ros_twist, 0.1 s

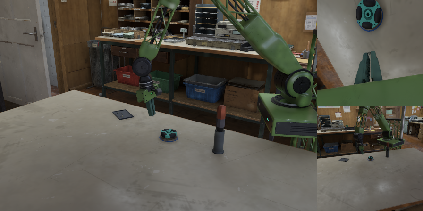R 704 159 77, -19 1 -98, 45 89 -7, 6. Base. Camera 509 1395 599, 13 -93 -35, -99 -14 0

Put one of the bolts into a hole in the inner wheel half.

twist: {linear: {x: -0.123, y: 0.128, z: -0.007}, angular: {x: 0.48, y: 0.48, z: 0.13}}
gripper: {position: 0.000}
cmd_vel: {linear: {x: 0.000, y: 0.000}, angular: {z: 0.00}}
